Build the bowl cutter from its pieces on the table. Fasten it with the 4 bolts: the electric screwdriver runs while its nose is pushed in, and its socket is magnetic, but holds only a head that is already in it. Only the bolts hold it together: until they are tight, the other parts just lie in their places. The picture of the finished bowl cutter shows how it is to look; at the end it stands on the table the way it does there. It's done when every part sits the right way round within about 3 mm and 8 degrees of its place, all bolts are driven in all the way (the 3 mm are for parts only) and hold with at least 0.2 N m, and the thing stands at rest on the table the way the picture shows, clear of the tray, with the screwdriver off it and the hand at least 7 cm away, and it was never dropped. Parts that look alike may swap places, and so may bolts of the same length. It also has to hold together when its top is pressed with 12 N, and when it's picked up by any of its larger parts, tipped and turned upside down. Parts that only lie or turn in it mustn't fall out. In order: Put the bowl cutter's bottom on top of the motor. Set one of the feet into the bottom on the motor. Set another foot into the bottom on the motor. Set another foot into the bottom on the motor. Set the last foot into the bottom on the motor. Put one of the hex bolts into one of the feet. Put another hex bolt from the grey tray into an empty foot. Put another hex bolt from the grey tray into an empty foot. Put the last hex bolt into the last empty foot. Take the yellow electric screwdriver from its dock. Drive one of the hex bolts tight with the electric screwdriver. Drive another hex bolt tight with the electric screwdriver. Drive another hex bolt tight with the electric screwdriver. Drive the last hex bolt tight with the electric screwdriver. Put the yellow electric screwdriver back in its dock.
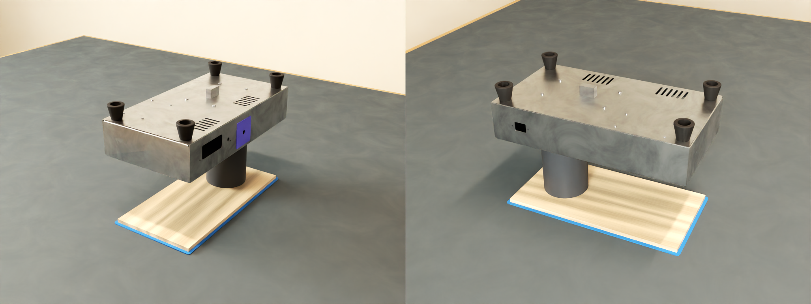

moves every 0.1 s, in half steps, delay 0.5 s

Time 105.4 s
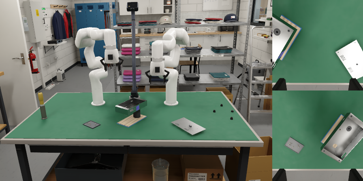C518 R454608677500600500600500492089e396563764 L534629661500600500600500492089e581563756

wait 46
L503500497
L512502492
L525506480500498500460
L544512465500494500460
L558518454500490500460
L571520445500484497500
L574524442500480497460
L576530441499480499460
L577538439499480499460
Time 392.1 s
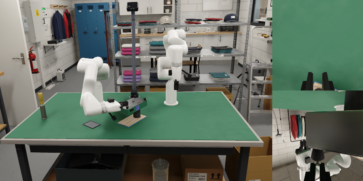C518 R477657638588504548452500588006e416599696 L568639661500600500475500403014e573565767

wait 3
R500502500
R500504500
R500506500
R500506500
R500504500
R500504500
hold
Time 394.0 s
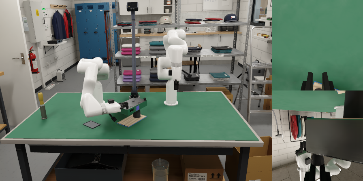C518 R477659638588504548452500588006e416600695 L568639661500600500475500403014e573565767

hold
hold
hold
hold
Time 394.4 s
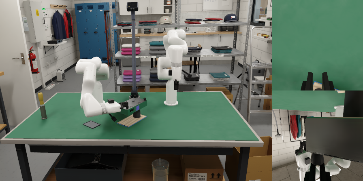C518 R477659638588503548452500588006e414599695 L568639661500600500475500403014e573565767

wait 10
R500500500500500500514
R500500500500500500508
hold
hold
R500498500
R500488500
R497472500500500500540
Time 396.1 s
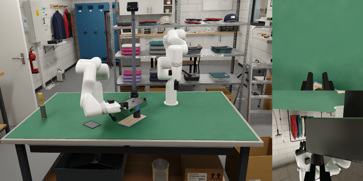C518 R477659638588503548452500588006e414599695 L568639661500600500475500403014e573565767

R486450505500498503500
R468434510497496508500
R446432515491492514500
R428438523488486519500
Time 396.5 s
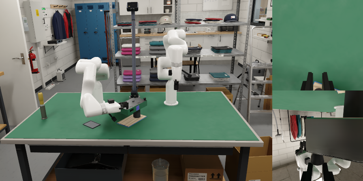C518 R477659638588503548452500588014e414599695 L568639661500600500475500403014e573565767

R420452525486484524500
R418460527482482525500
R411468528481480526500
R407474529481480526500
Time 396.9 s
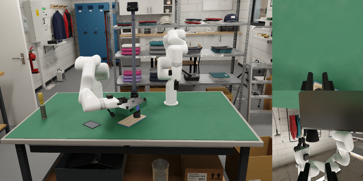C518 R474649639587506549451500587027e412593699 L568639661500600500475500403014e573565767

R406478527479480527500
R407482526478482526500
R407482529478480526500
R407484529479480525500
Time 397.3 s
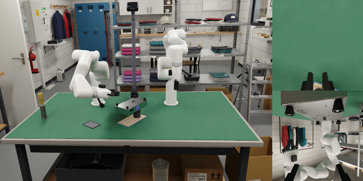C518 R458638645579525556442500581054e409585705 L568639661500600500475500403014e573565767

R408486528478480523500
R406490527475482523500
R404490529474480522500
R407492526475480520500
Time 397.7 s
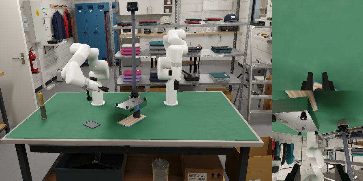C518 R437632650564548559432501573054e407579712 L568639661500600500475500403014e573565767

R401494529474480522500
R403494530472482520500
R408494528472482517500
R407496526472482517500
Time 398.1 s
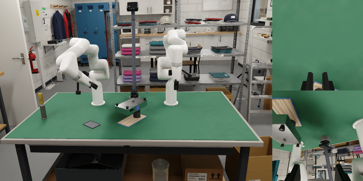C518 R417629657547568557423500563054e405573720 L568639661500600500475500403014e573565767

R406496525471482519500
R404498526470480517500
R408500528470480514500
R406502527470482514500
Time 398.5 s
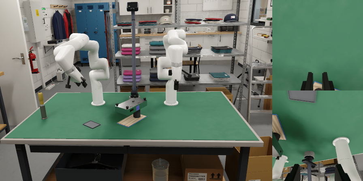C518 R396628663529584546415501552054e404567733 L568639661500600500475500403014e573565767

R410504526470482512500
R407504526467482511500e493502575
R407504526467484511500
R408506525468482510500
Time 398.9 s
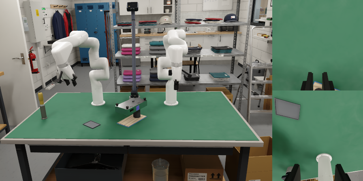C518 R376627668513594530408500540054e402563748 L568639661500600500475500403014e573565767

R407508526469482507500
R406510525467482506500
R404514526467482506500
R410518526467484506500
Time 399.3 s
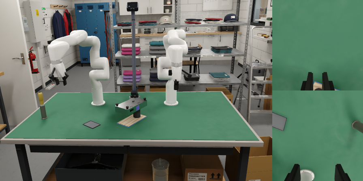C518 R355627674503600509404500527054e401562764 L568639661500600500475500403014e573565767

R408528528472486505500e481504512
R417536525479490503500
R441542516487494501500
R457544512493498501500
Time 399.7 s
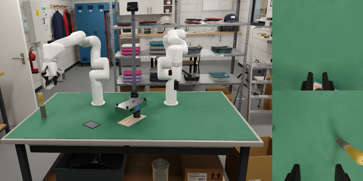C518 R338629678499599488401500516054e400564774 L568639661500600500475500403014e573565767

R481540504
R496534501
R500520500
hold
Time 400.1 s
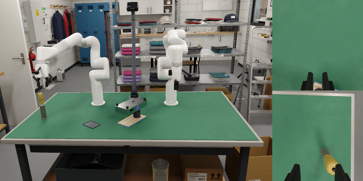C518 R316635684499594466400500503054e397564775 L568639661500600500475500403014e573565767

hold
hold
hold
hold
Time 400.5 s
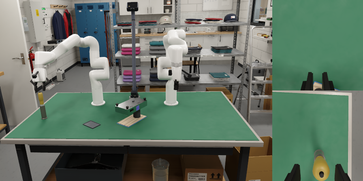C518 R310643686499593463400500502054e395564771 L568639661500600500475500403014e573565767

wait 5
R497504500
R496514501
R494528503
R493544504
R494550503
R496540501
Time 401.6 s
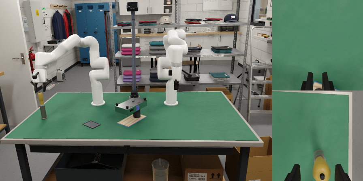C518 R311644686499593463400500503054e395564771 L568639661500600500475500403014e573565767

R497528500
R499518501
R499512501
hold
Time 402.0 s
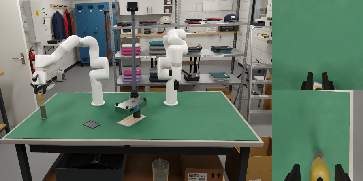C518 R309650686499593463400500502054e394563766 L568639661500600500475500403014e573565767

hold
R499500501500500500460
R500500500500500500460
R500500500500500500460
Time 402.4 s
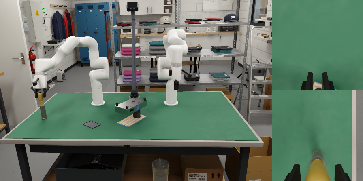C518 R309656687499593463400500503054e394563761 L568639661500600500475500403014e573565767

hold
R501500501500500500460
R500500500500500500461
R500500500
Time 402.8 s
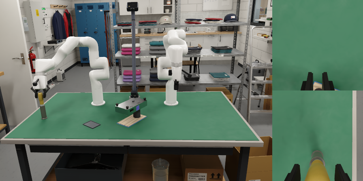C518 R309657687499593463400500502054e394563760 L568639661500600500475500403014e573565767

hold
hold
hold
hold
